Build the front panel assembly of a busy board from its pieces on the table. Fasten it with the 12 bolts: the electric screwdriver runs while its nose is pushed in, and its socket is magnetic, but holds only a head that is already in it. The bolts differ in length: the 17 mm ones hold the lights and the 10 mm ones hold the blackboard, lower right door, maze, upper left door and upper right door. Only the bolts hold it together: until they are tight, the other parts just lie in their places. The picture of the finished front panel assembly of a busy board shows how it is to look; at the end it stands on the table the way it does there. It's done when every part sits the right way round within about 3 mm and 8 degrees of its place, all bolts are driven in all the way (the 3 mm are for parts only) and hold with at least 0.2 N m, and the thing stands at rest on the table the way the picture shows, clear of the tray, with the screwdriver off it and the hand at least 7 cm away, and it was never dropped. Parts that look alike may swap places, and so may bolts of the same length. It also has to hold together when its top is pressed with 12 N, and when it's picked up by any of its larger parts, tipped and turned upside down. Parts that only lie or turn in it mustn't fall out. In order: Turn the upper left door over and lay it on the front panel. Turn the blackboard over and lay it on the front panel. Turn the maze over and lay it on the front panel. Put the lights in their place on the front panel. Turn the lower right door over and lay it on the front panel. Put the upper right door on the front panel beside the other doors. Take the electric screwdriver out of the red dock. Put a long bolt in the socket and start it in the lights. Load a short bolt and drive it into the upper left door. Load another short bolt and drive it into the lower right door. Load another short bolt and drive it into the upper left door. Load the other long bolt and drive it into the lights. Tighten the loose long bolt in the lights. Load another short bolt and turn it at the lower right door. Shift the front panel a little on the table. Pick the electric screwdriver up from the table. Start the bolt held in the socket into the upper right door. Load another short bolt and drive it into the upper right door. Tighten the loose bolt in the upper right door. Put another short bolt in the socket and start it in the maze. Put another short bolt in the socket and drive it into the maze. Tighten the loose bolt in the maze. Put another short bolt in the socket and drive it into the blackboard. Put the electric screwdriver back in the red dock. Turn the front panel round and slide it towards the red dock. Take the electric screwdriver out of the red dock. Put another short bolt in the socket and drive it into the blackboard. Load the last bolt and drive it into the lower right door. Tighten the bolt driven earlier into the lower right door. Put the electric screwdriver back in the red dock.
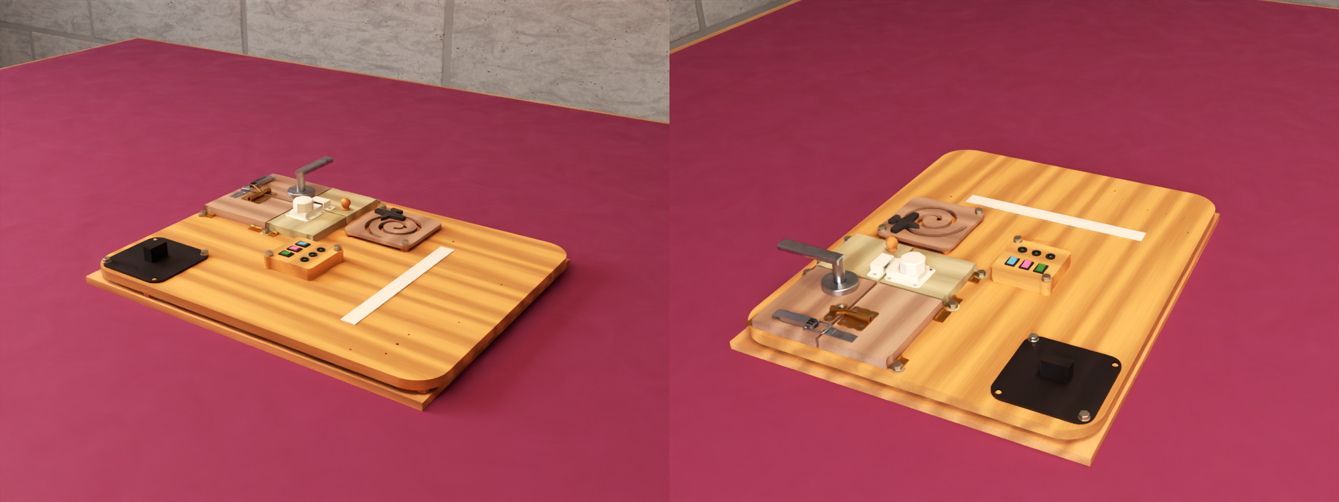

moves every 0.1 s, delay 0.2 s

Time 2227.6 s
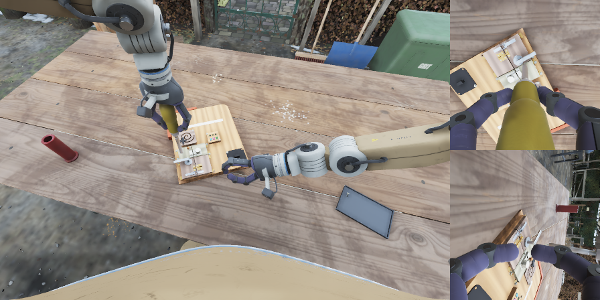C557 R500626310412548505453412505012t500486630i500514631e603559291 L464597331497600498402498519022t500520646i500481646e426505299 E500557

R521499506531475486500e501479504
R521499506529474486500
R521500505528473486500e499482504
R521500505528471487500
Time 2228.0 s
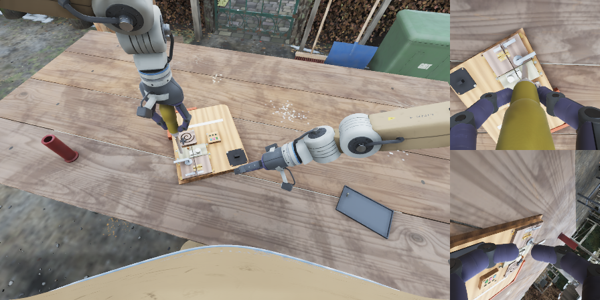C557 R509627313422563502445434449012t500486630i500514631e605549293 L464597331497600498402498519022t500520646i500481646e426505299 E500557

R520499505526470487500e496484504
R520499506525469487500
R520500506524469487500e493486505
R521501506523467487500
